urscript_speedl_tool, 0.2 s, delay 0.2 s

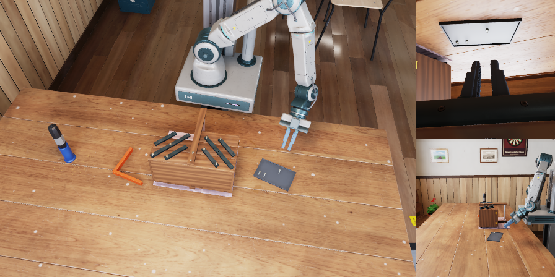R 312 1077 778, -30 67 -68, 91 0 -41, 13. Base. Camera 1937, 0 80 60, 100 0 0

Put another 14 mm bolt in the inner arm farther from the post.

speedl(in_tool([0.053, 0.003, 0.081, -0.01, -0.08, -0.01]), a=5)
rq_move(225)
set_base([0.000, 0.000, 0.00])
